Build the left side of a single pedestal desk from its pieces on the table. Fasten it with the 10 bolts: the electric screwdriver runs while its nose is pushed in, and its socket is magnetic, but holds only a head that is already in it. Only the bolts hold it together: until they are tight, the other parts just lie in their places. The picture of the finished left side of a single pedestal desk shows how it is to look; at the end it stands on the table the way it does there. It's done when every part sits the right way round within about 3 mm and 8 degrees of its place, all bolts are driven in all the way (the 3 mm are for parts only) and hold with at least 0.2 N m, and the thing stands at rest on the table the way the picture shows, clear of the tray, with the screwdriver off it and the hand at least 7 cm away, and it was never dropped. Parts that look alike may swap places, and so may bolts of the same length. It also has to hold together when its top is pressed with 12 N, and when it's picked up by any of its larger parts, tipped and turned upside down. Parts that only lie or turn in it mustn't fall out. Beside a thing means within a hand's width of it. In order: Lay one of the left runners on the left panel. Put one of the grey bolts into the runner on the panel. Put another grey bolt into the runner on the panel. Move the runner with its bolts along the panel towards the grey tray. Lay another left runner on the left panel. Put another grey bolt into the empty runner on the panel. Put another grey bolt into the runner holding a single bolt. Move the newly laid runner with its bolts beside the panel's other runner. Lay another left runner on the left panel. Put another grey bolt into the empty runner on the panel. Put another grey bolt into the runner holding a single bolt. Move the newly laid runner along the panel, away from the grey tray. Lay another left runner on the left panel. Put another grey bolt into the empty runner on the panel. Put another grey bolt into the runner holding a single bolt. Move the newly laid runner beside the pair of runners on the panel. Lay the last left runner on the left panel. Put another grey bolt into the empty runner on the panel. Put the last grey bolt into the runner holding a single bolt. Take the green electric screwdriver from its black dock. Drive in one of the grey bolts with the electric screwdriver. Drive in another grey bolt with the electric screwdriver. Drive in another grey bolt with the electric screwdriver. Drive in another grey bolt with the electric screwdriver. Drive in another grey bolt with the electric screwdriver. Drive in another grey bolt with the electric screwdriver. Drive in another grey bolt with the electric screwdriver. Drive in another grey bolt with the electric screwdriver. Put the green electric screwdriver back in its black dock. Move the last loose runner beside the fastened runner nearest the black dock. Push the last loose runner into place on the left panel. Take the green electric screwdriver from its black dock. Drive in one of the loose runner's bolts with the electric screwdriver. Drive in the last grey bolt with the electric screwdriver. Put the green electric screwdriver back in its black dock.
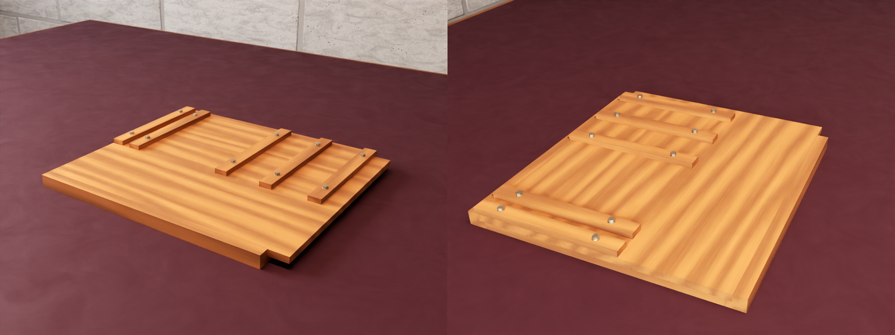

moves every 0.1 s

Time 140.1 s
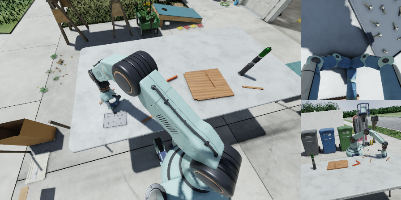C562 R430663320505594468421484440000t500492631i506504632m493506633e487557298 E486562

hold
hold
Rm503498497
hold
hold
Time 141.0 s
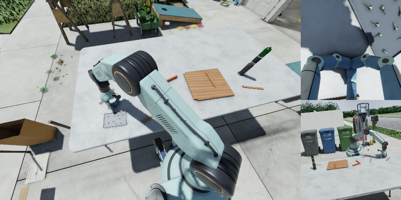C562 R430663320505594468421484440000t500493631i506505632m493506633e487557298 E486562

Rt500509493i486491488m514491487
Rt500501499i497498498m503498498
Rt500498500i502501500m498501500
Rt500498500
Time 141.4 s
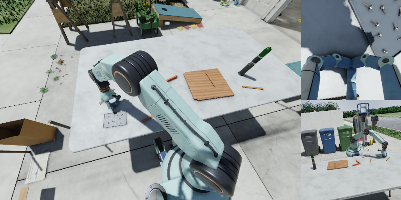C562 R430663320505594468421484440001t500492631i507504632m493506633e487557298 E486562

hold
Rt500498500
Rt500496501i503501501m497500500
hold
hold
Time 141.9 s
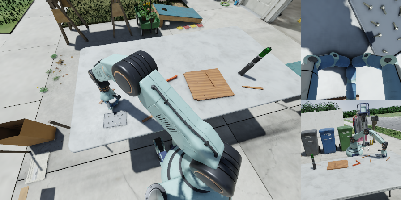C562 R430663320505594468421484440007t500488632i510506632m490507633e487557298 E486562

hold
R499498501t500498500i502501500m498501500
R498493503m497501500
R496488505m498501500
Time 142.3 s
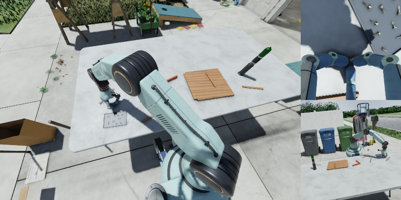C562 R430661321505595468421484440012t500486632i512507632m487507632e487557298 E486562

R494486507
R493488507
R496494504m501500500
R499498501
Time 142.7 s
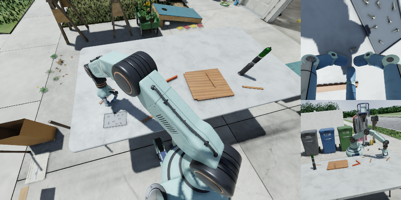C562 R427657323505594468421484440013t500485632i512507633m487508633e486558298 E486562

hold
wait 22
R501501499
R503504497
R504507494500499500500
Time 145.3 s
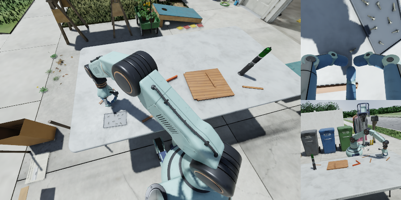C562 R428658323505594468421484440012t500485632i512507633m488508633e487557298 E486562

R505510491
R506512491501499500500
R504511494
R502508497
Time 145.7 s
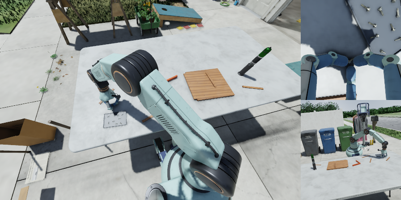C562 R430663320506595469422484439012t500485632i512507633m488508633e487556297 E486562

R500504500
hold
R500501500
Rt500500501m499499501
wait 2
Rm498499501
Rt500502500i498499500m501498500
Rt500505500i496498500m504497500
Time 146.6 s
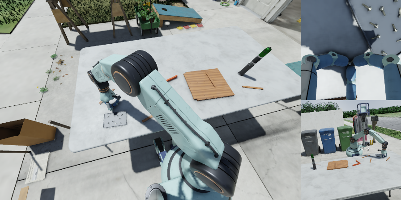C562 R430663319505595469422484439011t500486632i512507633m488507633e486557297 E486562

hold
Rt500504500i496497500m504497500
Ri496497500m504497500
Rt500499500i496497500m499500500
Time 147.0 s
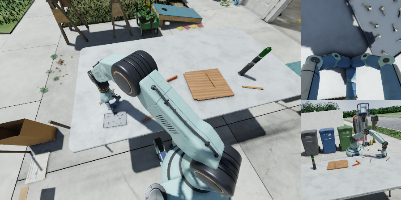C562 R430663320505595469422484439002t500491633i507504633m492505633e486557297 E486562

R500502499t500501499i499500499m502498498
Rt500504498i497499497m505497496
Rt500504498i496498497
hold
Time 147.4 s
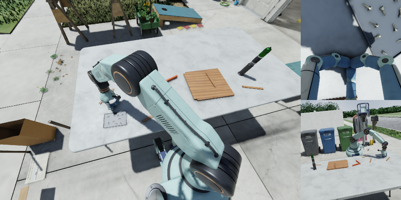C562 R430664319505595469422484439001t500491632i506503631m492505633e486557297 E486562

Ri498499499
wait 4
Rm504496496
hold
hold
hold
Ri499499500
hold
Rt500503498
hold
R500500499i499500500
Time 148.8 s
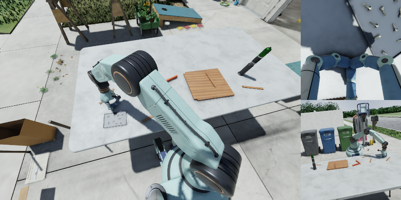C562 R430664319505595469422484439001t500491632i506503631m492505632e486557297 E486562

R500498499
R500496499m505496496
R501493498505500501500
R501492496511500502500i498499499
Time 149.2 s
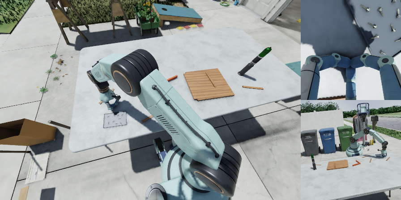C562 R430662319505596471422486439001t500491632i507504632m492504632e487554296 E486562

R502494492518500503500m504497497
R502496490524501503500i497498498
R502496489526501503500
R502497488526501504500m503498498
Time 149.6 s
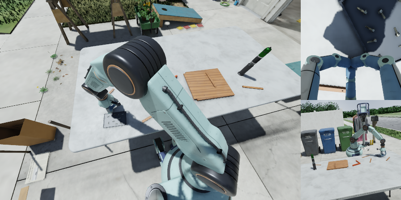C562 R431660316500600503422502437000t500492632i507504633m493504632e490540286 E486562

R502499488525500504500
R501500488521500503500
R500501490513500502500m503499498
R501503492504500501500
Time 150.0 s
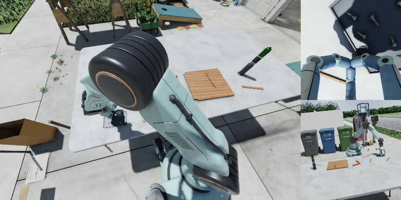C562 R431660312495595532422516440000t500492632i507504633m493504632e490535277 E486562

R502502494498501500500
R501501495495501499500i497498497
R501500496495500499500m503499498
R501499497495500499500
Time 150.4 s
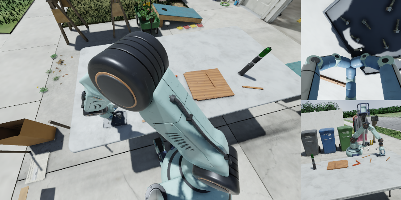C562 R432660309496596527422513439000t500492632i507504632m493504632e490535277 E486562

R500498499498500500500
R499497502502500500500
R499495505506500501500
R499494506509500501500
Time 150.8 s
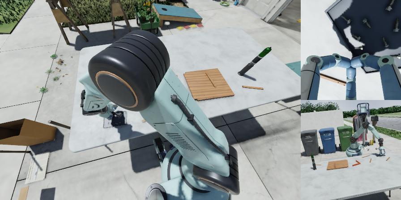C562 R432659310495596529422515440000t500492631i507504632m494504632e491534277 E486562

R500496504507500501500m503499499
hold
hold
hold
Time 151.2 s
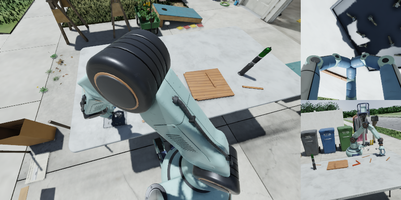C562 R432658311494594535421517441000t500492632i507504632m494505632e490533276 E486562

hold
Ri496497497
Rm502499499
hold
hold
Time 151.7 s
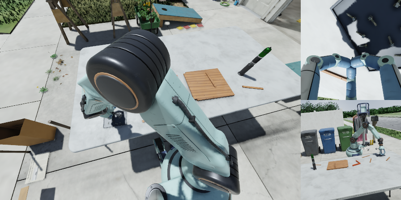C562 R432658311494594535421517441000t500492632i507504633m494505632e490533276 E486562

R500498501
R502494501
R508490503500502500500
R517488507499504500500
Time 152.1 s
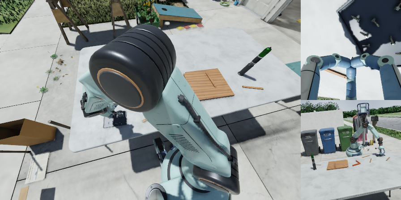C562 R434655312495594535420517442000t500492632i507504633m494505632e492532276 E486562

R528489512499505500500
R538492517499507500500i496497496
R544496520498509500500
R548498522498510500500m502500499
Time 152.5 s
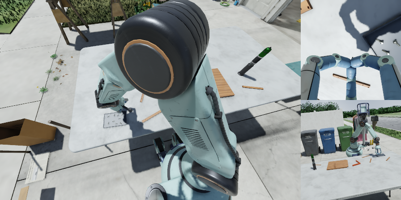C562 R451652320498594533414515451000t500492632i507504632m494505632e502526278 E486562

R550499522498511500500
R550499521499511500500
R549499521499510500500
R550499522499510499500
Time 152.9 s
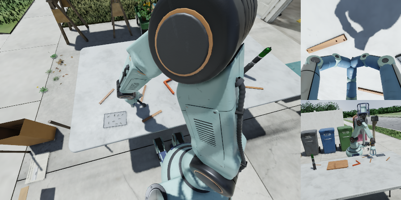C562 R474651329502595531407514465000t500492632i507504632m494505632e513521282 E486562

R550499522499510499500
R550499522499511500500i495497496
R550499523499511500500m501499500
R550499523499510499500
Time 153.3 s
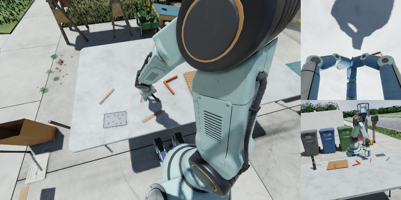C562 R496651339507596528403513480000t500492632i507503632m494505632e523519284 E486562

R550499523499510499500
R549499522500510499500
R549499522500510499500
R549499522500511499500
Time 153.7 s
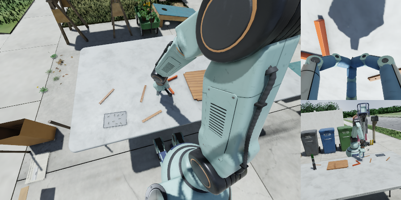C562 R518651349511596526401513495000t500492632i507503633m494505632e531519288 E486562

R549499522500511498500
R549499522500510498500
R550498523500510499500i495497495
R550498522500510499500
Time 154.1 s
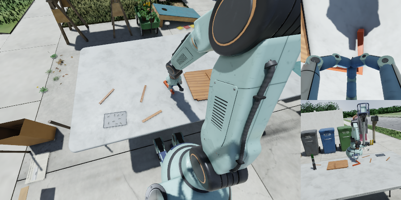C562 R541650359516596523402514511000t500492632i507503632m494505632e538520292 E486562

R550498522501510498500
R549498521501511498500m501498500
R550498521501511499500
R550498522501510499500
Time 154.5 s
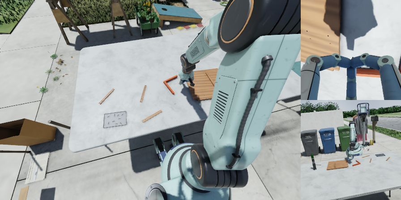C562 R563649368521596521405515527000t500492632i507503632m494505632e545524297 E486562

R550499522501510498500
R550499522501510498500
R550499523501510498500
R550499524501511498500
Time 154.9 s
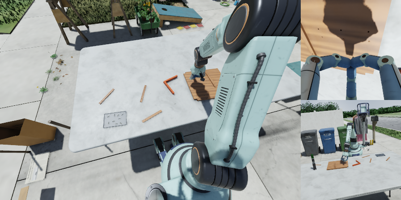C562 R585649378526595518410516541000t500492632i507503632m494505632e553529304 E486562

R549499523502510498500
R550499522502510498500
R549500521502510498500
R543503520502509498500
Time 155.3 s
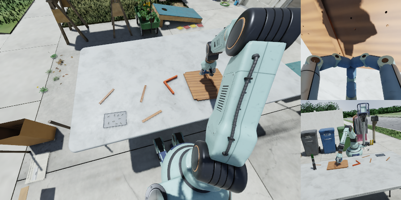C562 R607649387530594515418517555000t500492632i507503632m494505632e563538311 E486562

R536505517501507498500
R525507511501505498500t500502499
R515508506501503499500
R506507503501501499500
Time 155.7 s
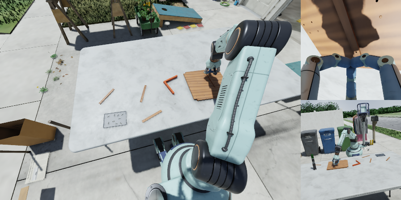C562 R617652391532594514422518560000t500492632i507503632m494505632e568546315 E486562

R501505501
Rm501499499
hold
hold
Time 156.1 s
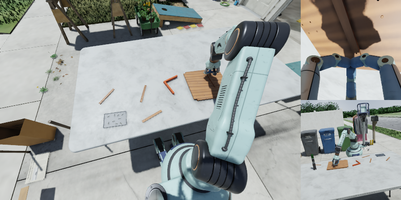C562 R617653392533593514422518560000t500492632i507503632m493505632e569546316 E486562

hold
Ri495497495
hold
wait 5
R500497500
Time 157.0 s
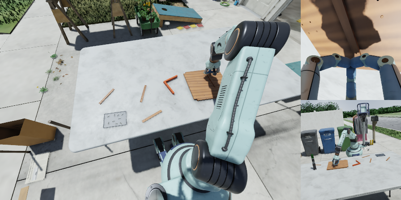C562 R617653392533593514422518560000t500492632i506503632m493505632e569546316 E486562

R499493499
R494487497499499500500
R487484495498498500500
R472489490496495501500
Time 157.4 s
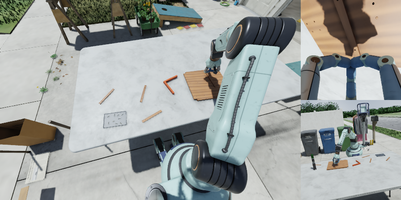C562 R614648390533593514421519559000t500492632i506503632m493505632e566542314 E486562

R458497485494493501500
R452501482494492501500
R452502481493491502500
R453502481493491502500
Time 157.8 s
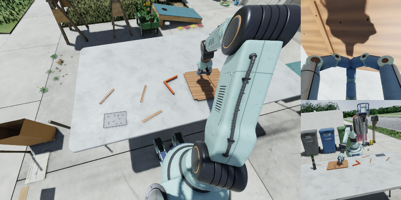C562 R594648383530595509414522547000t500492632i506503632m493505632e558536310 E486562

R453502481493491502500
R453502481493491502500
R452503482493491502500
R451502482493491502500
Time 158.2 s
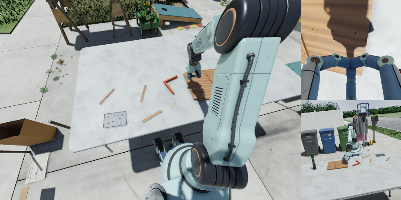C562 R572649374527596504408524532000t500492632i506503632m493505632e549532307 E486562

R451502481493491503500
R451502481494491503500
R452502482494492503500
R452502481494491503500
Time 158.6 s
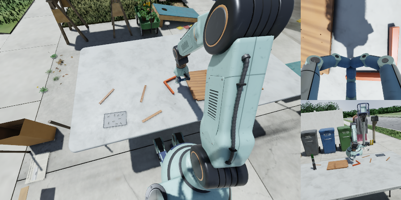C562 R551649366524597498404524517000t500492632i506503632m493505632e541529304 E486562

R452502481494491503500
R452502481494491503500
R451503482494491504500
R452503482494491504500
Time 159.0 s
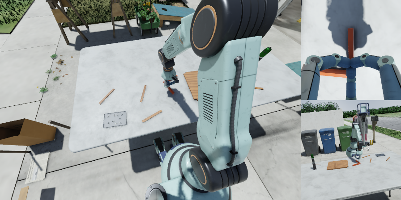C562 R529650357520598493402521501000t500492632i506503632m493505632e533529301 E486562

R452503482494491504500
R452503481494491504500
R451502481494491504500
R451502481494491504500
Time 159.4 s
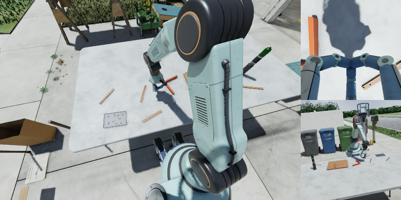C562 R507651349517598487402515486000t500492632i506503632m493505632e524530300 E486562

R451503482495491504500
R452503482495491504500
R452501482495491505500
R451502481494491505500
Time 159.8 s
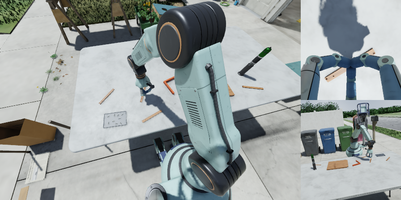C562 R486652340514597482405508471000t500492632i506503632m493505632e515533299 E486562

R452502481495491505500
R451503481495491505500
R451502481495491505500
R451503482495491505500
